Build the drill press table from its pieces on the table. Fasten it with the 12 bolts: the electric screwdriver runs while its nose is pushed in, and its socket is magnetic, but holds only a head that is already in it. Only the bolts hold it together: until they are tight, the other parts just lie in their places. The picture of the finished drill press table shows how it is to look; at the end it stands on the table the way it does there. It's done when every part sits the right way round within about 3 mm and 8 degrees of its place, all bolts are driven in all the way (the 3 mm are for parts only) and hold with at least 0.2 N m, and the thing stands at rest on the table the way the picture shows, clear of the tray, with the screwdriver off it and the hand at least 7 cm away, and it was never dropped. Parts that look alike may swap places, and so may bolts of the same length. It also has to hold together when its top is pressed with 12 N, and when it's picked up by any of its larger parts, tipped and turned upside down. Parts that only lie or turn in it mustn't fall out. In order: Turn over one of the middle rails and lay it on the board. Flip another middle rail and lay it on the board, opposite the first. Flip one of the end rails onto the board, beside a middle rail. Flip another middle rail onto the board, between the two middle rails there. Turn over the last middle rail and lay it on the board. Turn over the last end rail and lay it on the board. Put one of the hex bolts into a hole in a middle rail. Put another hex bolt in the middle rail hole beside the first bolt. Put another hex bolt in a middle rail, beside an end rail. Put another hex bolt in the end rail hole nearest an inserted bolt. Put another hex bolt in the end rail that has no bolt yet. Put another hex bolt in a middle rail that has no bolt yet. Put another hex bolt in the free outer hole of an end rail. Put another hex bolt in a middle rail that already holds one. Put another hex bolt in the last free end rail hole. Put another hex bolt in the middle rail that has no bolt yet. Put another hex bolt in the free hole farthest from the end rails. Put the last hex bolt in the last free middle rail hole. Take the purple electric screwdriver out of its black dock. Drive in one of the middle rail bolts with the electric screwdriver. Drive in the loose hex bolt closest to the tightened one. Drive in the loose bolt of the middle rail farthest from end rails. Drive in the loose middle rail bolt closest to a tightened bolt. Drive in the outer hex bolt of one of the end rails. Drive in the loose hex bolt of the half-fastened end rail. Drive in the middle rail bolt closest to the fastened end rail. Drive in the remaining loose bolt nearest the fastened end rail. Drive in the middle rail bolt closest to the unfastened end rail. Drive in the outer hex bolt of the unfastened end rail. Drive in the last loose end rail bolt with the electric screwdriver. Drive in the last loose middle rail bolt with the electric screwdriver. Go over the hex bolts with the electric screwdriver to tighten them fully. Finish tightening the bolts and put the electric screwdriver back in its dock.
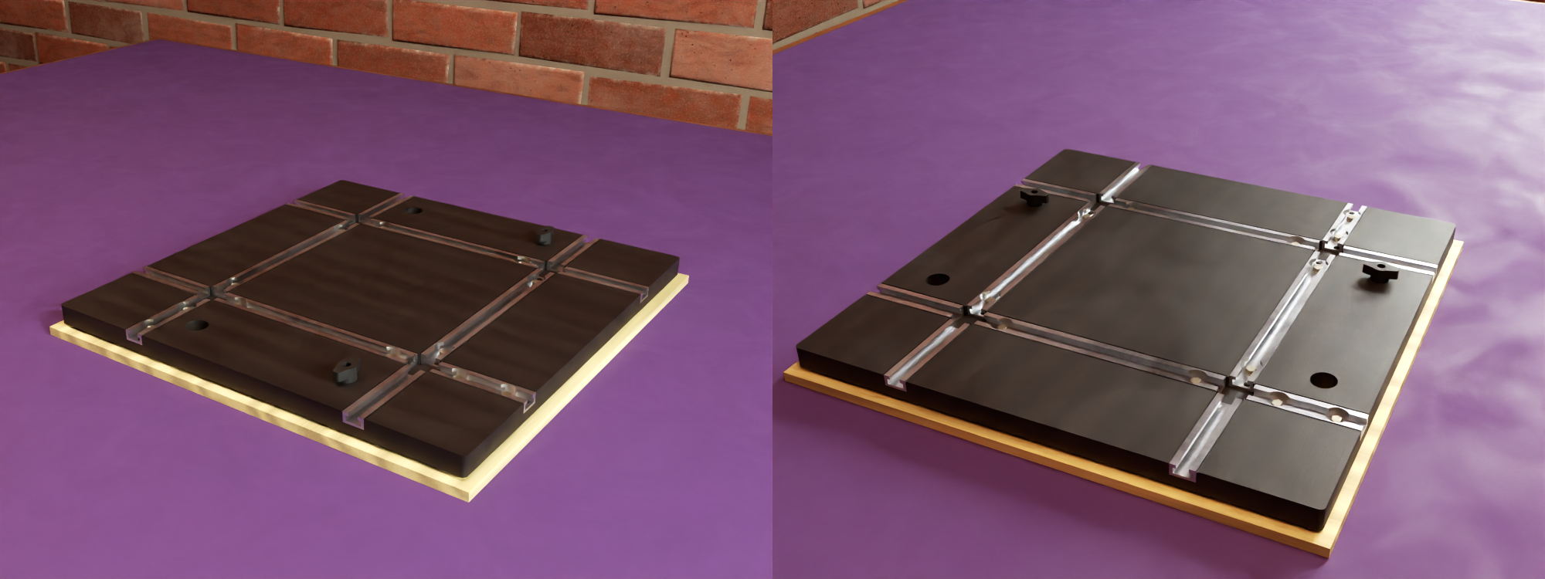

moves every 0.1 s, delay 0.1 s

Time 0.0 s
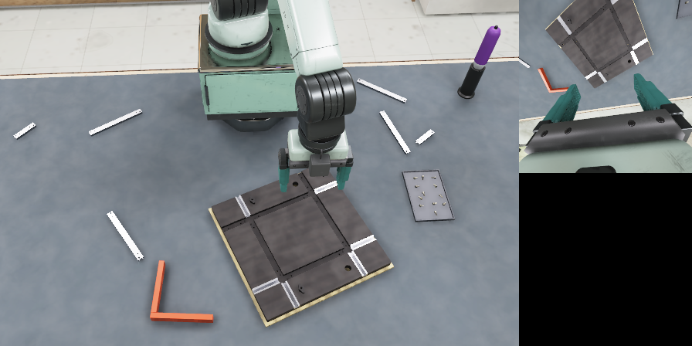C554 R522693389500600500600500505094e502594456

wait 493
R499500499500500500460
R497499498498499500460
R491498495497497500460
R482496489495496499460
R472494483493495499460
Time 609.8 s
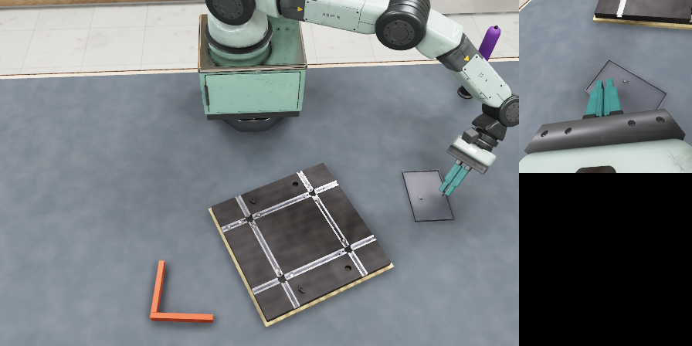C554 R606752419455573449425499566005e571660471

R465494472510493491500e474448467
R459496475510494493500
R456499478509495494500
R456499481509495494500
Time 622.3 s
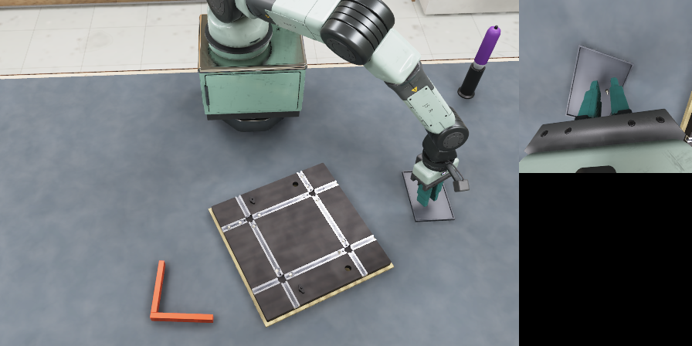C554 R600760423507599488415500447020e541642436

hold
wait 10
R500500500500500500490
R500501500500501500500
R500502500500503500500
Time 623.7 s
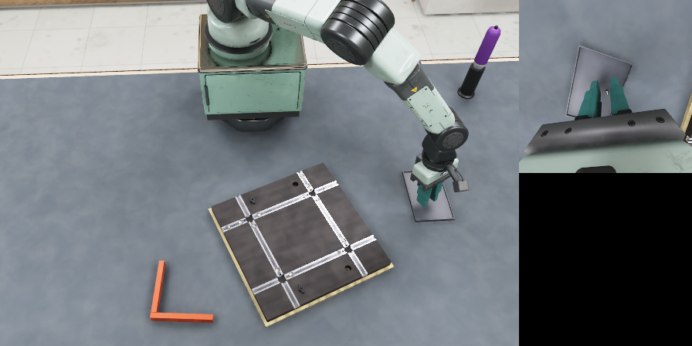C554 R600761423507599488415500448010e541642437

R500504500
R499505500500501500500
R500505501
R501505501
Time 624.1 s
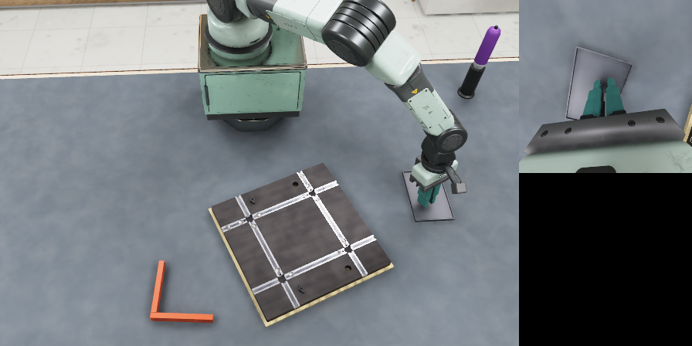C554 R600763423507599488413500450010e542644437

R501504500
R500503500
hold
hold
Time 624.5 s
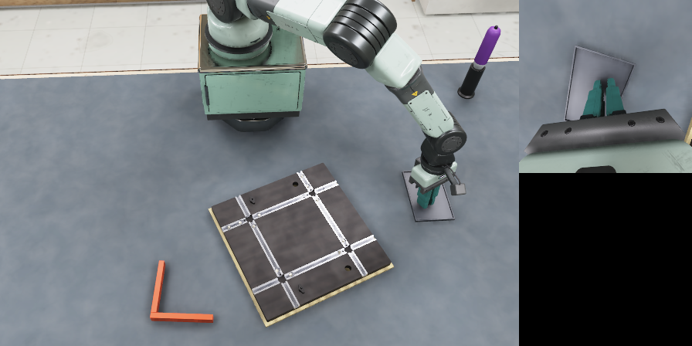C554 R600764423507599488413500450010e542645437

R500500500
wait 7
R500500500500500500497
hold
hold
R500500500500500500497
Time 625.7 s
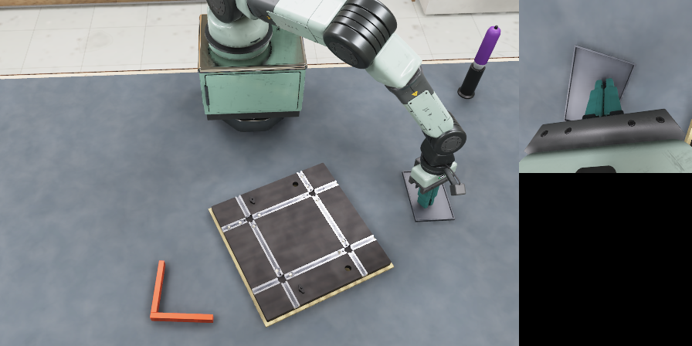C554 R600764423507599488413500450006e542645437

hold
hold
R500500500500500500508
hold
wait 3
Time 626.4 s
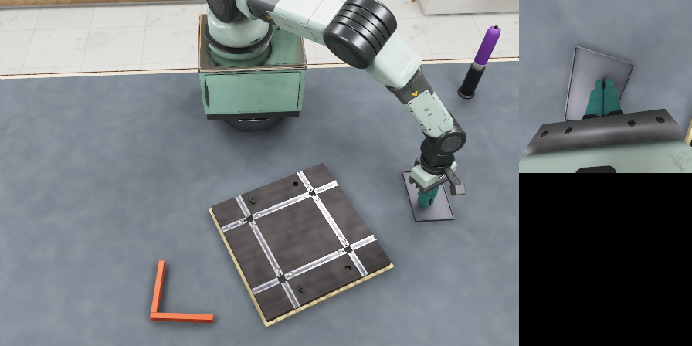C554 R600764423507599488413500450005e542645437

hold
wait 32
R500496500
R500491500500501500500
R498487499500506500500
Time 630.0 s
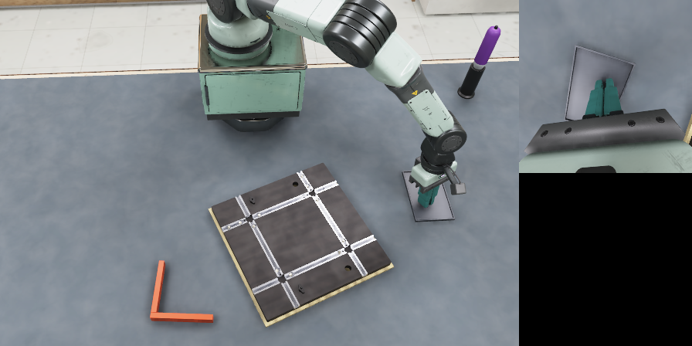C554 R600763423507599488413500450005e542644437

R496485499500511500500
R494483499499514500500
R491481499499516500500
R486482498499518500500
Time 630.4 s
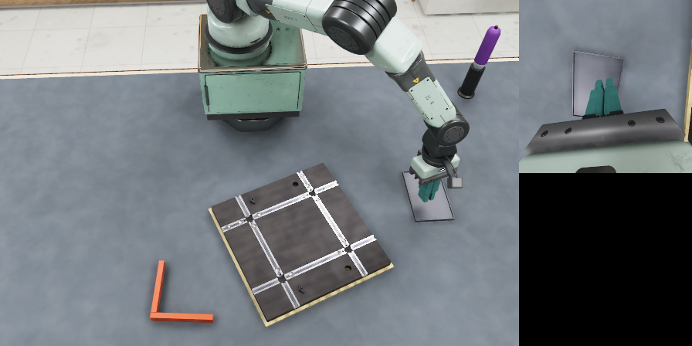C554 R598756423505599486406500466005e541638439

R482485498498518500500
R478487499497518500500
R475488500496518500500
R471488499496517500500
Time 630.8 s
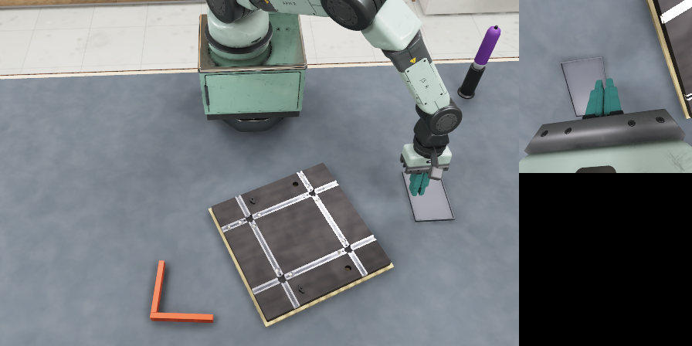C554 R588748422501598480400500497005e540626445

R467489499495516501500
R464491500493517501500
R462492500492516502500
R460494500491514503500
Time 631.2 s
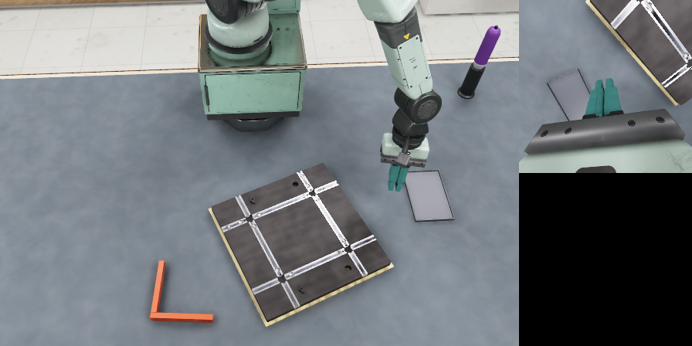C554 R573744422494596471402500521005e540616454

R457495500489514504500
R458495500488513504500e515493528
R459495500487512505500
R461497501487511506500
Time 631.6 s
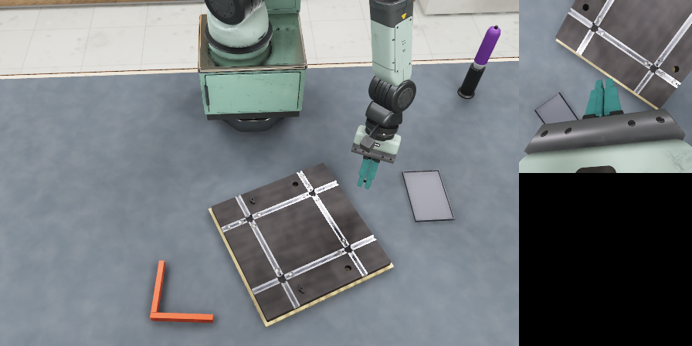C554 R554742422482589457408500539005e547613467

R464498502487510507500
R466499501486509508500
R469501501486509508500
R471503502486509509500
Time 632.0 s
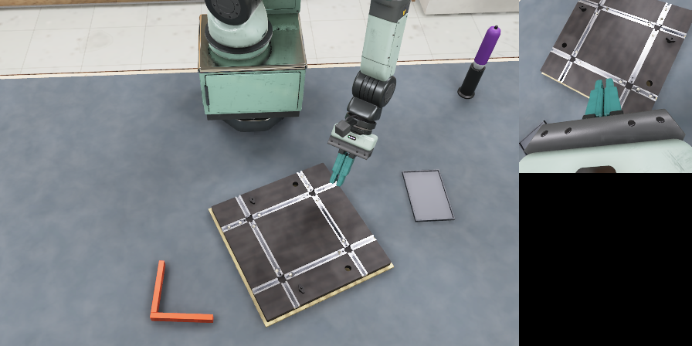C554 R539742423466576444415500552005e555618474

R472503502486508510500
R476505502486507510500
R479508502487507510500
R483512501488506510500
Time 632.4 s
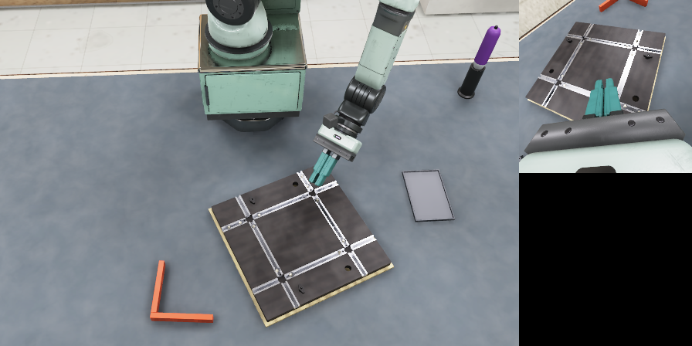C554 R528744423449556435421500562005e565631478

R486516501489506510500
R491518501491505508500
R495519501493503506500
R499515501
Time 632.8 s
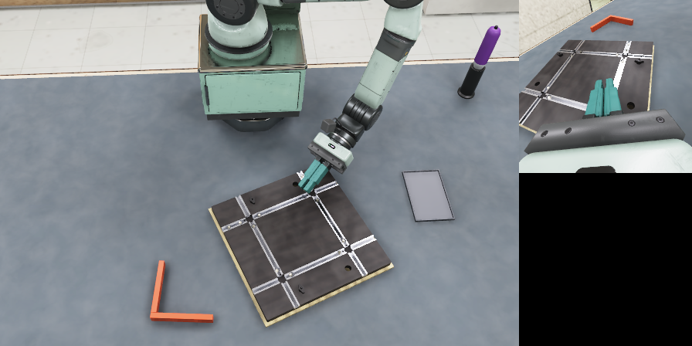C554 R524750424439541432426500567005e570645479

R500511501
R500506500
hold
hold
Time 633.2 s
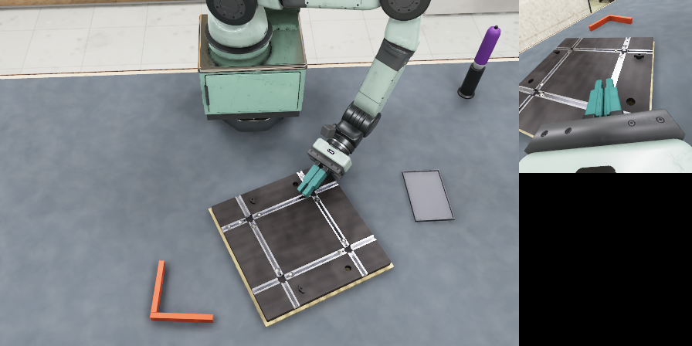C554 R524754424438539432426500567005e572652479

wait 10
R500502500
R500503500
R500503500
R500503500
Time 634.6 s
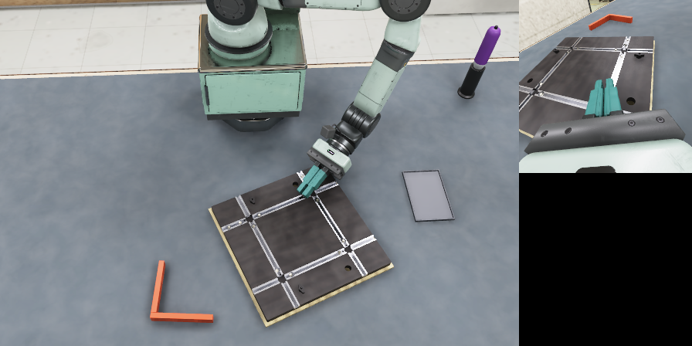C554 R524755424438539432426500567005e572653479

hold
R500502500
R501502500
hold
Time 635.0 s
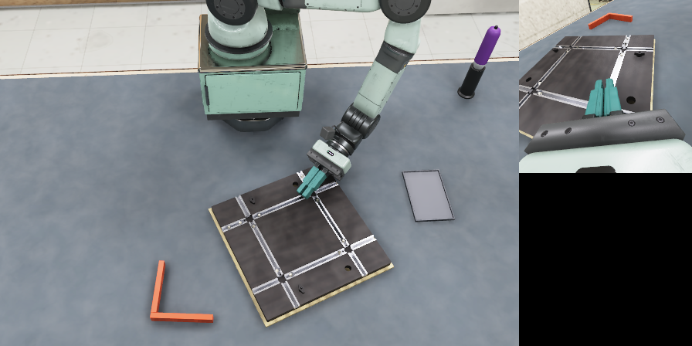C554 R524756424438539432426500567005e573654479

R500501500
hold
hold
hold
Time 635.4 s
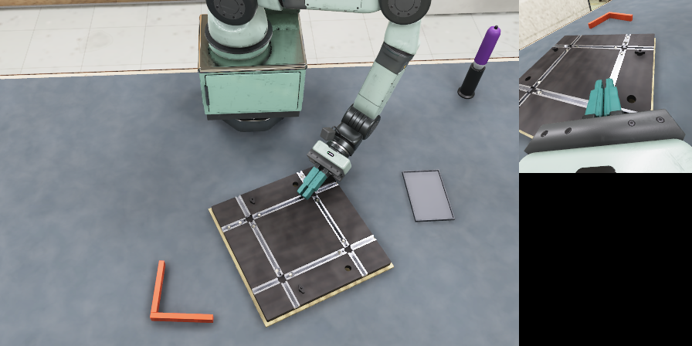C554 R524757424438539432426500567005e573654479

hold
hold
hold
hold
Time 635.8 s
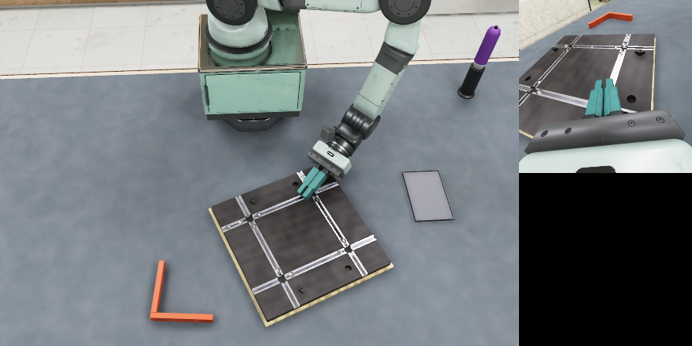C554 R524757424438539432426500567005e573654479

hold
R500500500500500500516
hold
hold
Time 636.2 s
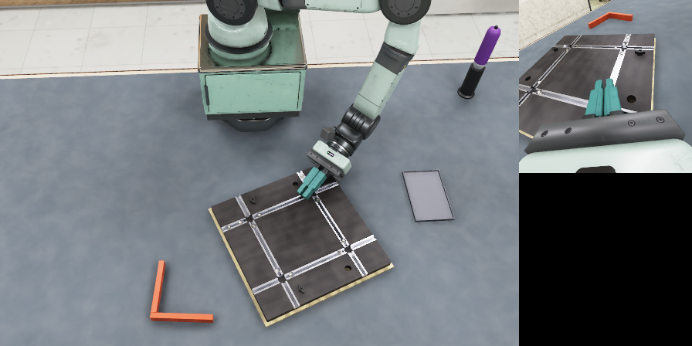C554 R524757424438539432426500567005e573654479

hold
hold
hold
hold
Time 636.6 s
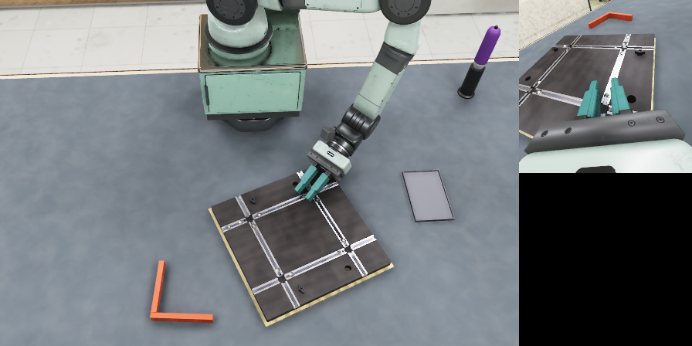C554 R524757424438539432426500567021e573654479

hold
hold
hold
hold
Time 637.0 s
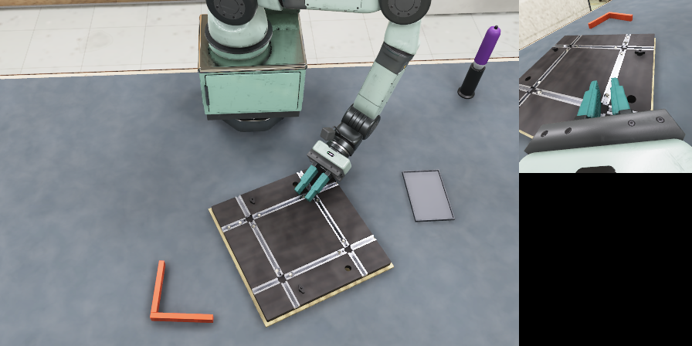C554 R524757424438539432426500567021e573654479

hold
hold
hold
hold
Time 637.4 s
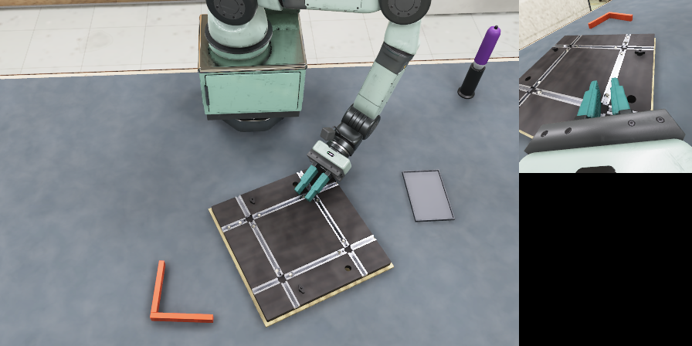C554 R524757424438539432426500567021e573654479

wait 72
R500498500500500500540
R499493500500500500540
R499485501500501499540
R500474502501502499540
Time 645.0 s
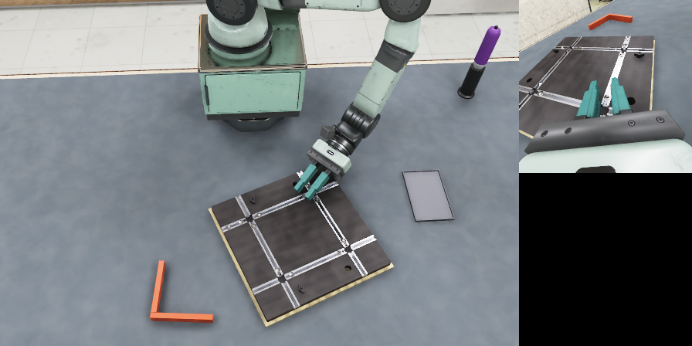C554 R524753424438540432426500568037e572651479

R498464505503503498527
R497456511505504496500
R498455519506505494500
R499456527506506493500
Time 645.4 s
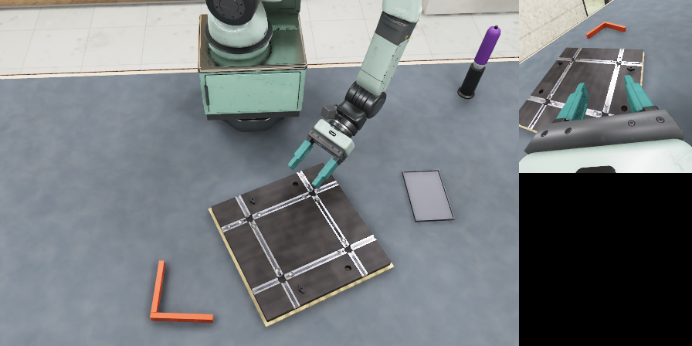C554 R523735429437548439430500572064e563627480

R503461533507507492500
R510465538508508492500
R518470538507508492500
R526473536506507492500
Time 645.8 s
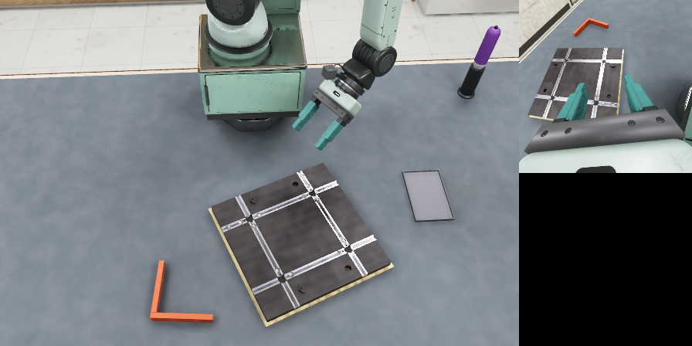C554 R527720445438562451438500578064e547604485

R533476534506507493500
R536479531506506494500
R541479530505506493500
R544481529504506494500
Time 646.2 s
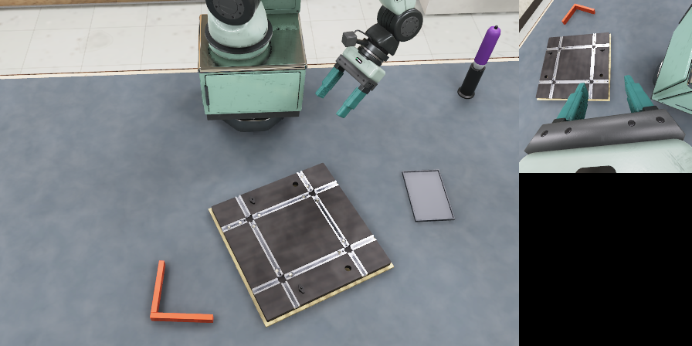C554 R543709459442572462445500584064e537596489

R544483529504505494500
R545484529504504494500
R545485526504505494500
R546486525504505494500e509505508
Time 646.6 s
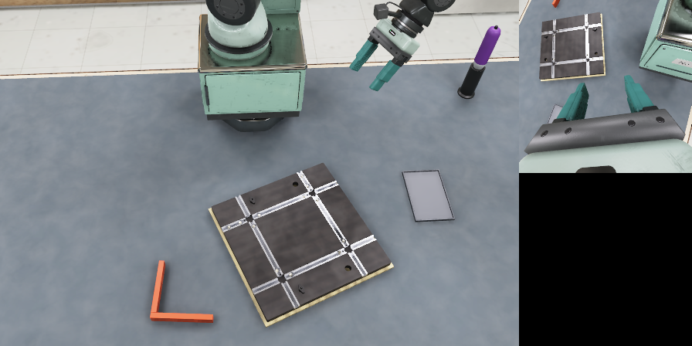C554 R562702471447579470452500588064e538596492

R546487526503504494500
R546489526503504494500
R547490525504505493500
R547492523504505493500
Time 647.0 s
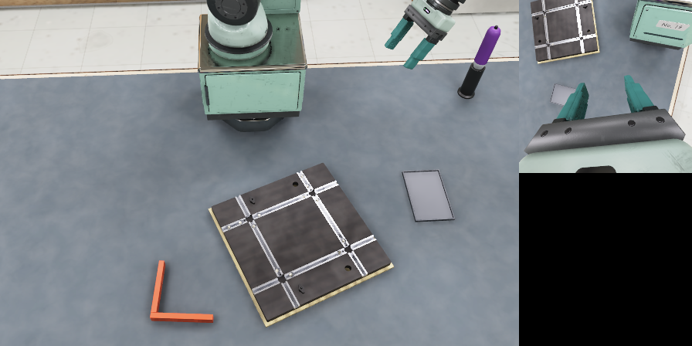C554 R580697481452584477457500590064e542598495

R547495523503505492500
R546497524503506492500
R547498524503506492500
R548500524503506491500
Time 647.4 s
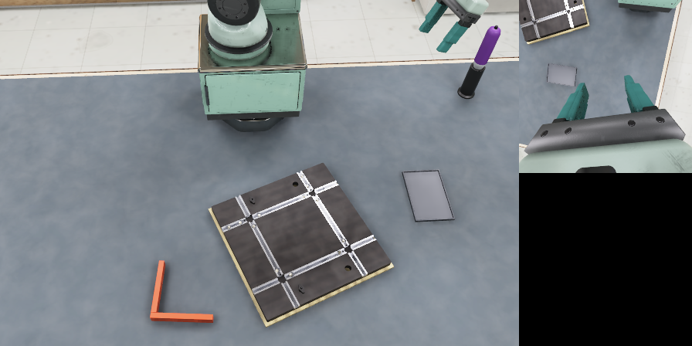C554 R601694492460590485465500594064e550605496

R549501525503506490500
R548501524503506490500
R547502524503506490500
R548504526503507489500
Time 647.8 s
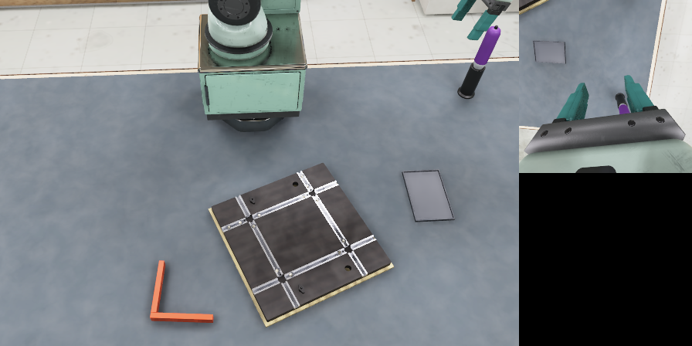C554 R625694504474596493475500597064e561618500

R546506527502508488500
R544508528502508487500
R538514526502508487500
R529525519502507487500
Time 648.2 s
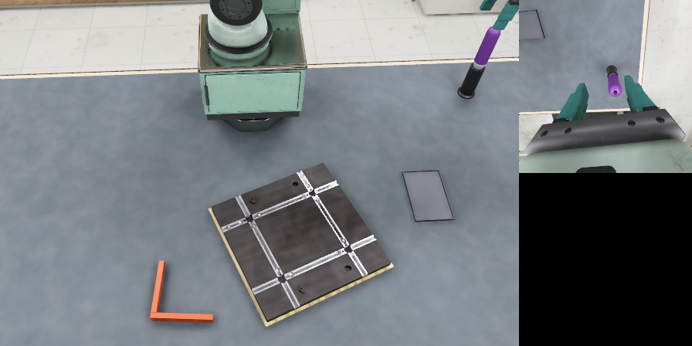C554 R644698516491600499486500599064e568630506

R518536512501505490500
R508545506
R502545502500501498500
R500540499
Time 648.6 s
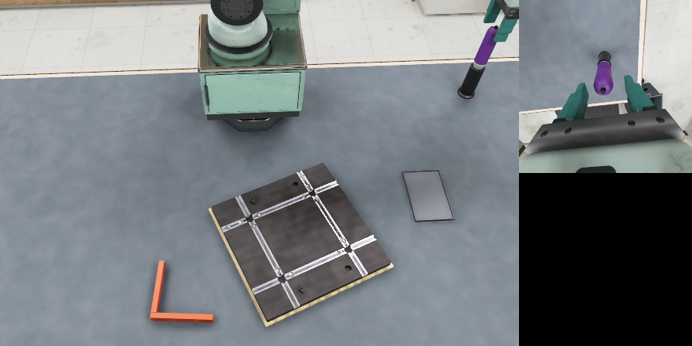C554 R648713519499600500491500600064e570633508

R500528499
R499517499
R500509499
R500504499
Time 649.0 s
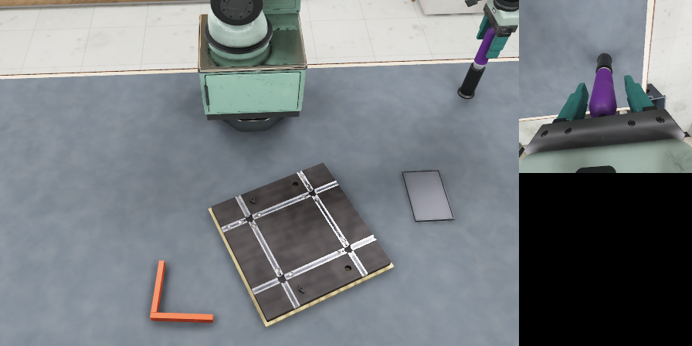C554 R648725519500600500491500600064e572639507

hold
hold
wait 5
R500500500500500500460
R500500500500500500460
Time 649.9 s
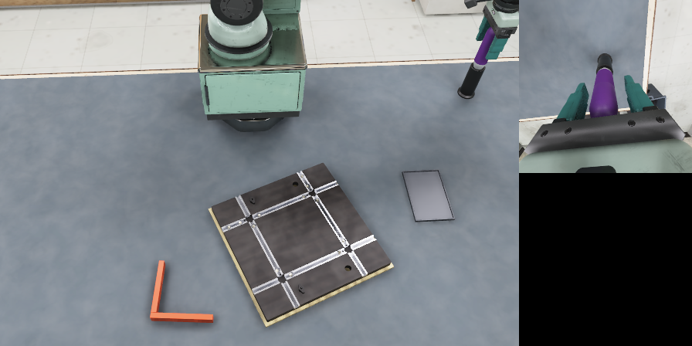C554 R648725519500600500491500600058e572639507

R500500500500500500460
R500500500500500500460
R500500502501500500490
R500500502501500500490
R500500502501500500490
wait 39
R500496502
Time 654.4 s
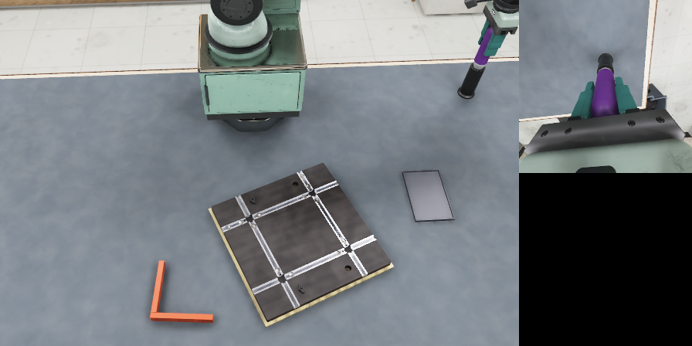C554 R648725518500600499491501600034e572639507

R500490501
R500477501
R501465499
R501455499
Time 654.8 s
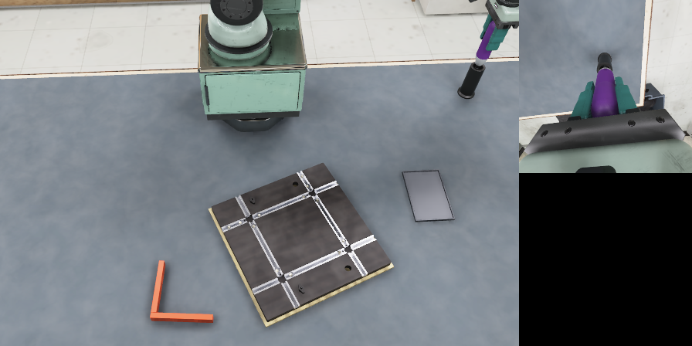C554 R648716519500600500491500600034e571635507

R500451499
R496449494
R489454487
R479466475
